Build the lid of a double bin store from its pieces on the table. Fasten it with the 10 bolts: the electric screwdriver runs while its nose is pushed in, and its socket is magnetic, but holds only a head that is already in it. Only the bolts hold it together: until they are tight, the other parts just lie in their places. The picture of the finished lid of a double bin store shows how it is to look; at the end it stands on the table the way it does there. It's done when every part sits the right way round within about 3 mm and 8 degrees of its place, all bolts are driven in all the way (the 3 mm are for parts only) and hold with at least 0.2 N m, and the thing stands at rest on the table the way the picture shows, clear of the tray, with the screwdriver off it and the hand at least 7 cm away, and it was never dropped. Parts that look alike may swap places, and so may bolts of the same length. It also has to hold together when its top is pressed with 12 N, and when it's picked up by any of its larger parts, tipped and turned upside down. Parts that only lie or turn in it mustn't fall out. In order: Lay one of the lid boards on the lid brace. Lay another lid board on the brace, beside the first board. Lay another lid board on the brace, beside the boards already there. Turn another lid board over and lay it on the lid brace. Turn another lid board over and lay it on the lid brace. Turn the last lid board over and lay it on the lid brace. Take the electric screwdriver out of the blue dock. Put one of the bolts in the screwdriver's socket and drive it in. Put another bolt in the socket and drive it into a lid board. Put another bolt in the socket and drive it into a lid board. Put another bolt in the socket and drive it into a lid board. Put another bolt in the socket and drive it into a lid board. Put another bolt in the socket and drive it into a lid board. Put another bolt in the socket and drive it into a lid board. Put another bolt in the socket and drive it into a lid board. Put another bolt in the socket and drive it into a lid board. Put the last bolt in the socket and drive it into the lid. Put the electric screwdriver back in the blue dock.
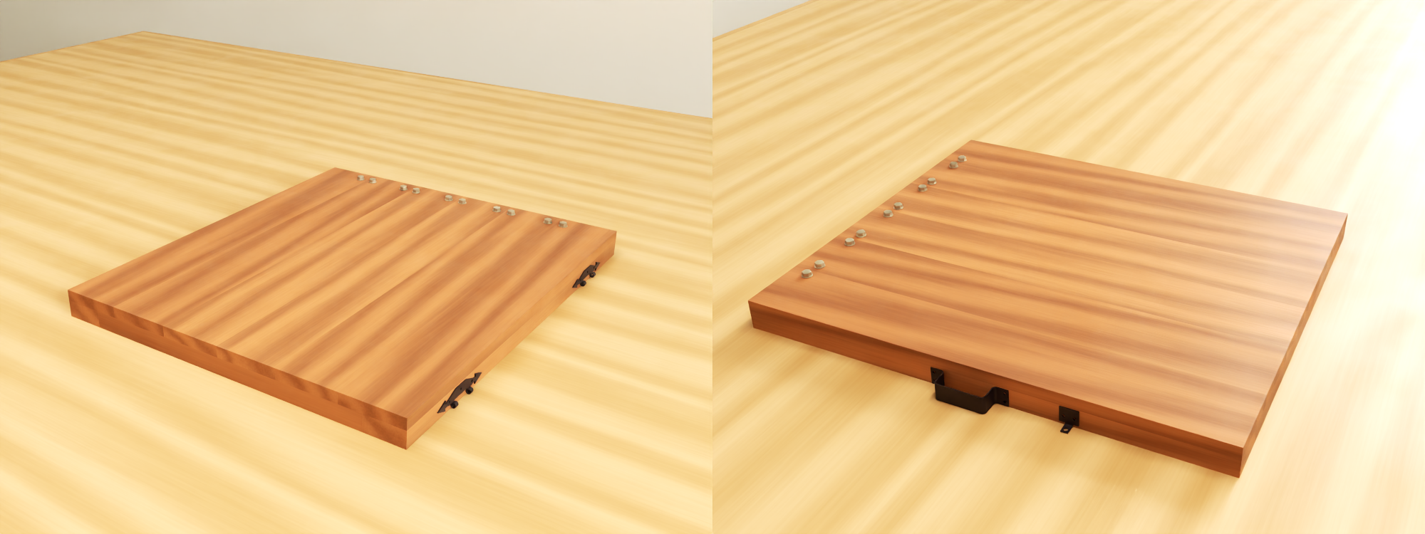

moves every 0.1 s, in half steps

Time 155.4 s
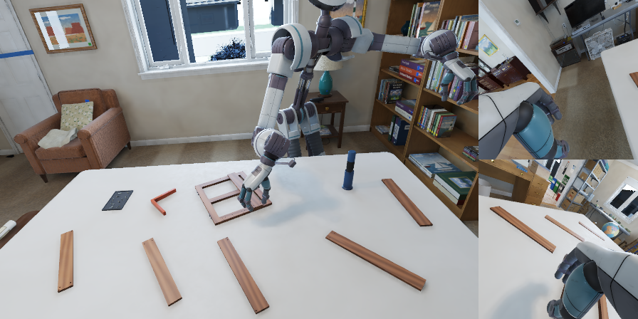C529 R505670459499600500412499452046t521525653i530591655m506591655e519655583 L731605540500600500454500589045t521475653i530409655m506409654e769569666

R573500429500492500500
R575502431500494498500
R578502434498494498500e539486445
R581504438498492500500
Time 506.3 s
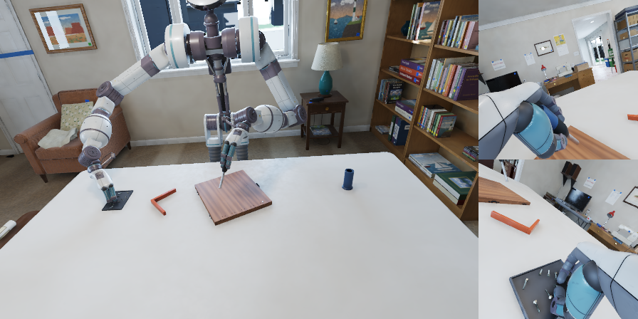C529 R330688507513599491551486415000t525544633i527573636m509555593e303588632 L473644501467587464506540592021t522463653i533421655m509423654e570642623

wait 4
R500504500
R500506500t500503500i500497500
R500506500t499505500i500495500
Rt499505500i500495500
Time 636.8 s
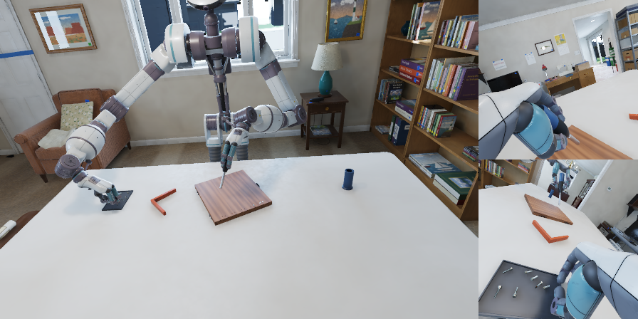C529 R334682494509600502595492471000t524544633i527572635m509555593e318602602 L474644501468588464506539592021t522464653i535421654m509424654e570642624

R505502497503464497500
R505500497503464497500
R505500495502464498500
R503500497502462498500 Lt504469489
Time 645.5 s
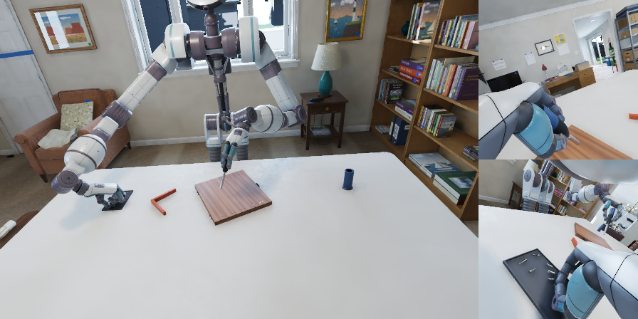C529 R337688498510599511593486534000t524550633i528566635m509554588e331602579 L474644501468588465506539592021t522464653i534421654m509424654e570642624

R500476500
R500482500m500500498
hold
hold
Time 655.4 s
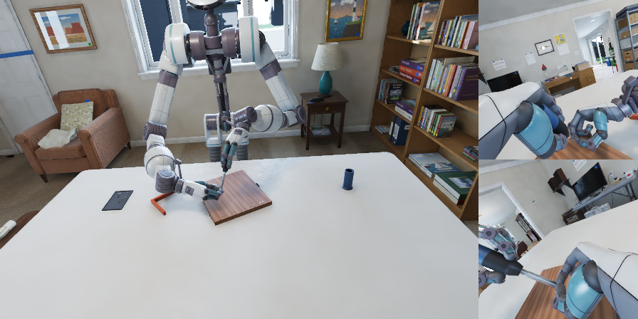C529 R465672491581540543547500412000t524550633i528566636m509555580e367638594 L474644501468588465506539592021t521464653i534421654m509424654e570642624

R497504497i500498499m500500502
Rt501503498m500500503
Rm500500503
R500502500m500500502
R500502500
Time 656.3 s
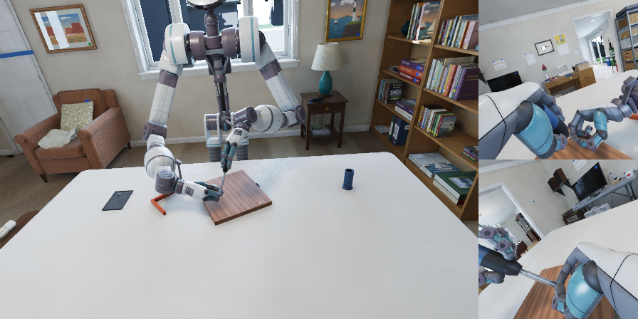C529 R464673490581540543547500412000t525550633i528566636m509555584e368638594 L474644501468588464506539592021t521464653i534421654m509424654e570642624

hold
Rt500499500i500502500
Rt500498500
Rt500496500i499504500
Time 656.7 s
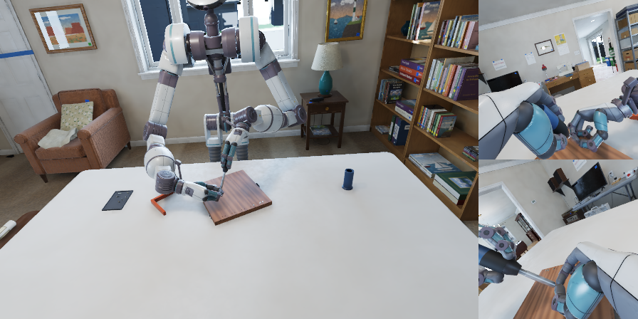C529 R464673490581540543547500412000t525548633i528568636m509555583e368638594 L474644501468588464506539592021t521464653i534421654m509424654e570642624

hold
Rt500498500i500503500m500500503
Rm500499506
Rm500500507 Lt505469489
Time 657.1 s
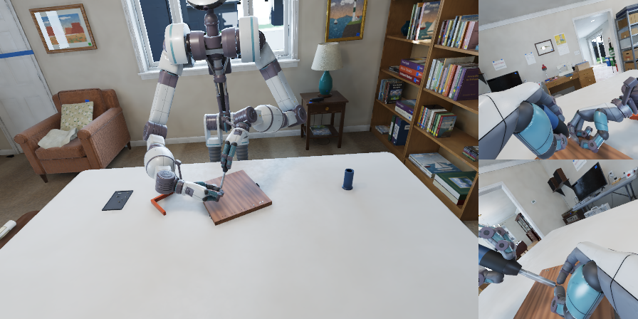C529 R464673490581540543547500412000t524545633i527571636m509554587e368638594 L474644501468588464506539592021t521464653i534421654m509424654e570642624

R498502500m500500506
R496506499
R492510493m500500502
R488510490
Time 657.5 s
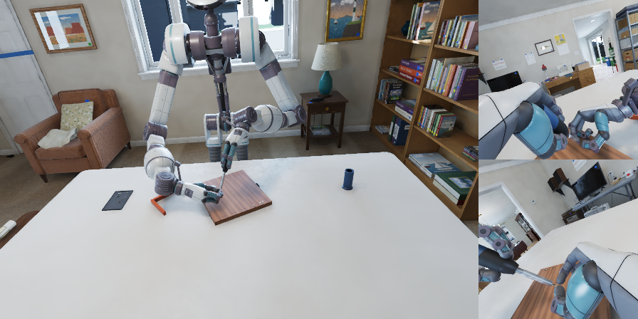C529 R463674489581540543547500412000t524545633i527571636m509555592e368638594 L474644501468588464506539592021t522464653i534421654m509424654e570642624

R481504488
R479500488m500500501
R488496492
hold
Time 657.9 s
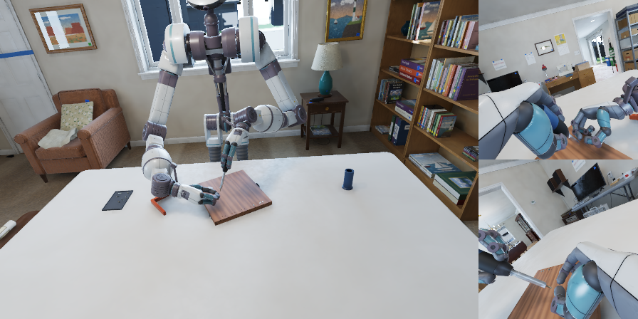C529 R460674487581540543547500412000t524545633i527571636m509554593e368637592 L474644501468588464506539592021t522464653i534421654m509424654e570642624

R500500500
hold
hold
hold
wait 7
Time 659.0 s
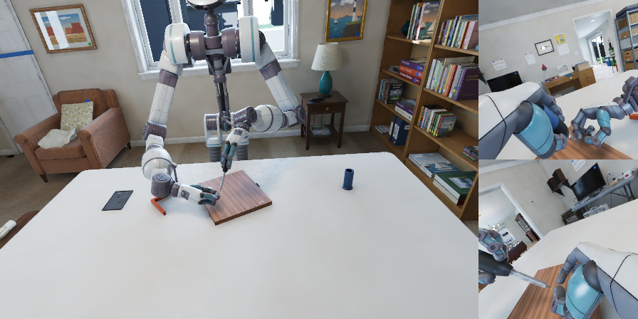C529 R460674487581540543547500412000t524545633i527571636m509554593e368637592 L474644501468588464506539592021t522464653i534421654m509424654e570642624

hold
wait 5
Lt504469488
hold
hold
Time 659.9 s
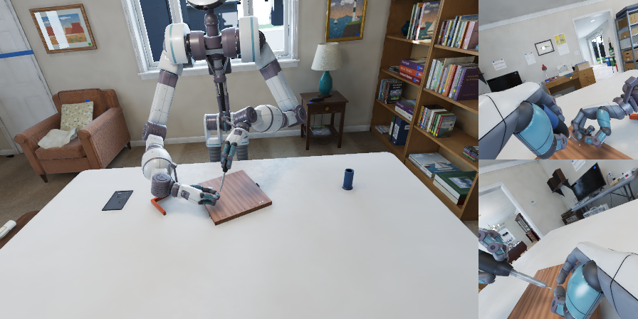C529 R460674487581540543547500412000t524545633i527571636m509555593e368637592 L474644501468588464506539592021t522463653i534421654m509424654e570642624

Lt503469489m500510496
hold
hold
Lt504469489
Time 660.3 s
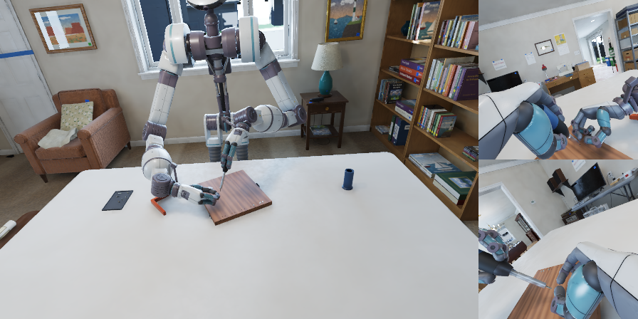C529 R460674487581540543547500412000t524545633i527571636m509555593e368637592 L474644501468588464506539592021t522464653i534421654m509424654e570642624

hold
hold
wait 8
Rt500499500i500501500
R500500498 L504496499
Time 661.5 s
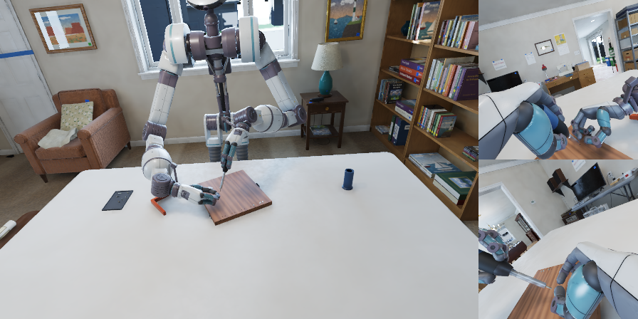C529 R460674487581540543547500412000t524545633i527572636m509555593e368637592 L474644501468588464506539592021t522464653i534421654m509424654e570642624

R499500496500498500500 L509492496502500498500
R500500492498496502500 L517486486505502495500
R505502487497494507500 L527484474509502492500
R511502483496490509500 L538484459514504487500
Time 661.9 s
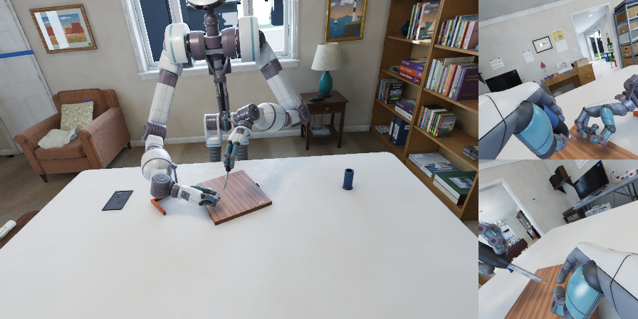C529 R461675485578543545550500414000t524544633i527572636m509555593e369636589 L479642497472591469508535593021t522464653i534421654m509424654e573640618

R516500480494484509500 L546484447517504482500
R523502481491482514500 L550488438520506479500
R527502484489480517500 L551498432524506479500
R528502486489478515500 L547506433524506479500
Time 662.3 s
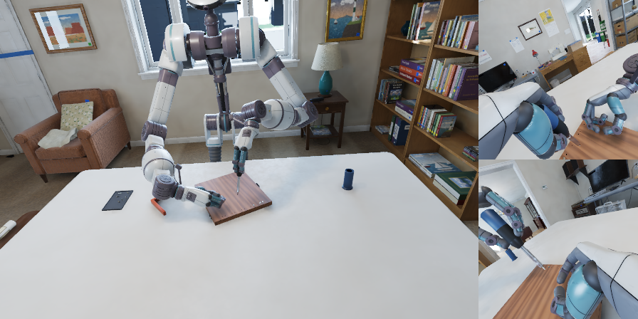C529 R465676482566554552562500422000t524544633i527572636m509555593e372632579 L490641484485598485517517597021t522463653i534421654m509424654e580631598

R530502488489478515500 L540516438520504479500
R532502489487480515500 L532520450515504483500
R531502491485480515500 L523522462512504487500
R531504493484480514500 L515516476507502492500
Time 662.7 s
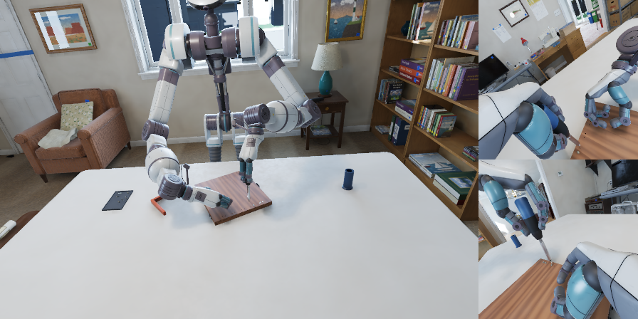C529 R471677480551565556574500433000t524544633i527572636m509555593e378628569 L497646475497600497521504598021t522463653i534421654m509424654e579625585

R531506493486480513500 L508512488503500497500
R529508492486480511500 L503508497
R527510494488482509500 Lt505469489
R522512495490486508500
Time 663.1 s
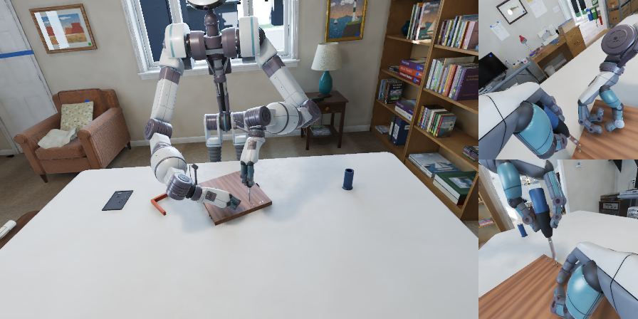C529 R477680479538574556582500443000t524544633i527572636m509555593e385624561 L498648474497600498521503598021t522463653i534421654m509424654e579625584

R516512497491490506500
R509508496495494503500 Lt504469489i496521492
R506508499
L500498500
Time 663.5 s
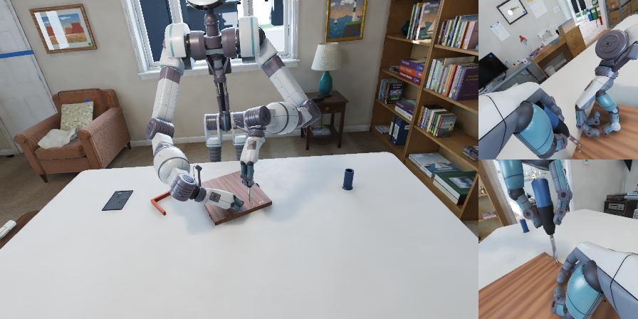C529 R479682478535576555585500447000t524544633i527572636m509555593e388623559 L498648474497600498521503598021t522464653i533420654m509424654e579625584

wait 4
Lt503469489
hold
Li498521493
hold
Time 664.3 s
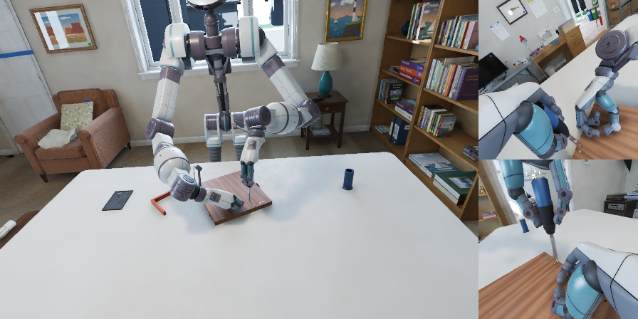C529 R479682478535576555585500447000t524544633i527572636m509555593e388623559 L498648474497600498521503598021t522464653i533420654m509424654e579625584

hold
Li497521492
hold
hold
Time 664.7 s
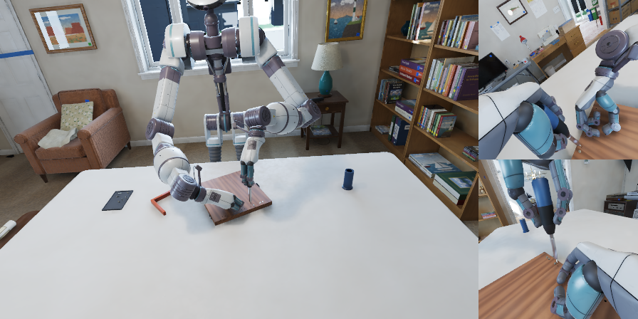C529 R479682478535576555585500447000t524544633i527572636m509555593e388623559 L498648474497600498521503598021t522464653i534421654m509424654e579625584

hold
hold
hold
hold
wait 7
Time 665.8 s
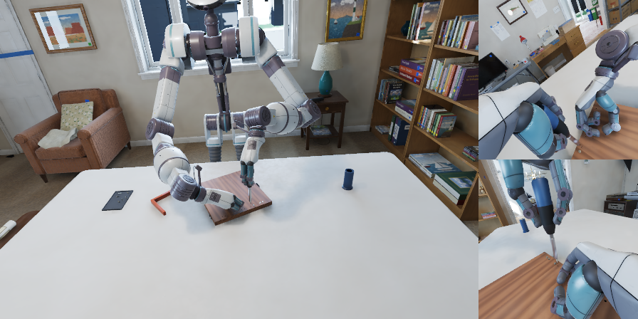C529 R479682478535576555585500447000t524544633i527572636m509555593e388623559 L498648474497600498521503598021t522464653i534421654m509424654e579625584

hold
Lt504469489
hold
hold
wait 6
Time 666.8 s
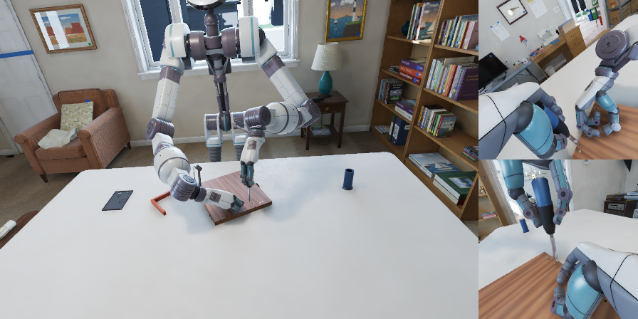C529 R479682478535576555585500447000t524544633i527572636m509555593e388623559 L498648474497600498521503598021t522464653i534421654m509424654e579625584

hold
hold
hold
hold
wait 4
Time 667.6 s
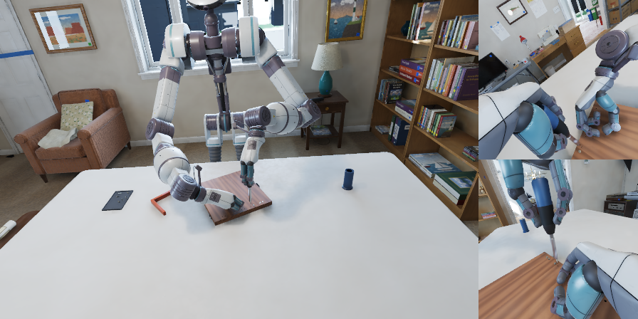C529 R479682478535576555585500447000t524544633i527572636m509555593e388623559 L498648474497600498521503598021t522464653i534421654m509424654e579625584

hold
Lt505469489
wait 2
Lt504469489
hold
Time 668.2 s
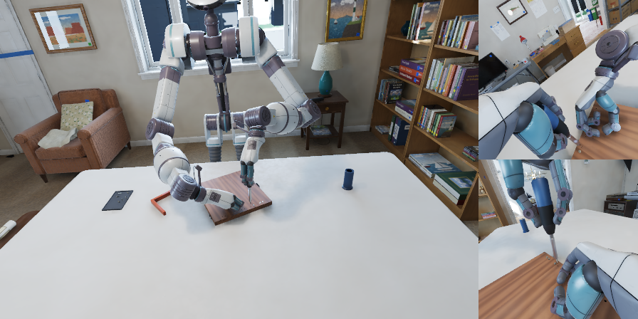C529 R479682478535576555585500447000t524544633i527572636m509555593e388623559 L498648474497600498521503598021t522464653i534421654m509424654e579625584

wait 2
L500500500
L502504500
L502508500
L502510500
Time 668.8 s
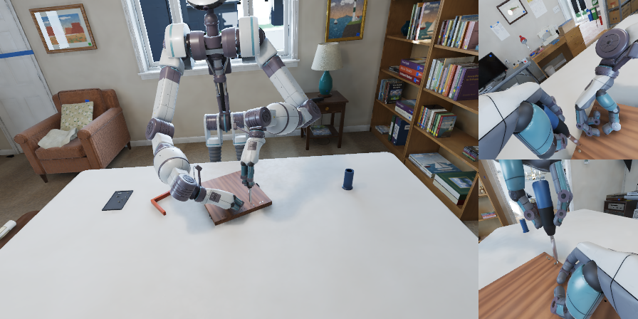C529 R479682478535576555585500447000t524544633i527572636m509555593e388623559 L498649474497600497521503598021t522464653i534421654m509424654e579625584

L500508502
L500508502
L500510500
L500510500
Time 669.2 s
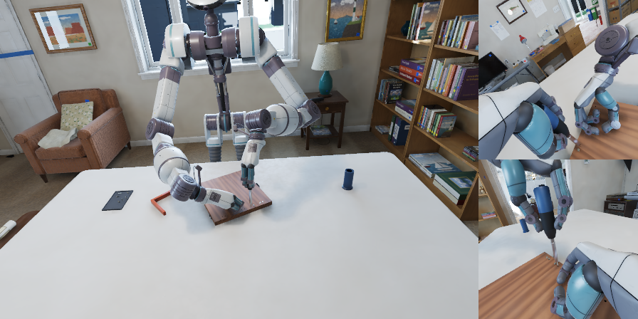C529 R479682478535576555585500447000t524544633i527572636m509555593e388623559 L498651474497600498521503598021t522464653i534421654m509424654e579626585

L500510500
L500498500
hold
hold
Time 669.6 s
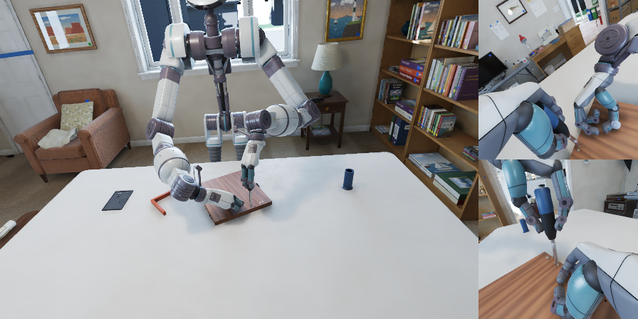C529 R479682478535576555585500447000t524544633i527572636m509555593e388623559 L498651473497600497521503598021t522464653i534421654m509424654e579626585

hold
hold
hold
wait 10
L500498500
